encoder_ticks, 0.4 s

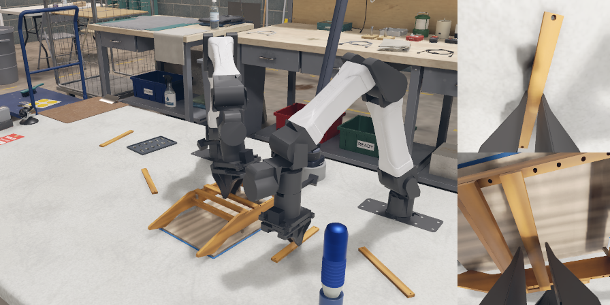R joints 45 24 86 61 82 -40, 334 -32 71, 2 21 -98, -100 7 0, 27. L joints 22 20 106 54 90 20, 336 170 13, 1 0 -100, 3 100 0, 15. Camera 1151 657 618, -71 -59 -38, -64 77 -2
2561,2320,3027,2741,2983,1592,27,2302,2276,3253,2658,3072,2281,15

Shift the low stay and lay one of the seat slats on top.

2561,2320,3027,2741,2983,1592,27,2292,2262,3225,2717,3072,2263,5
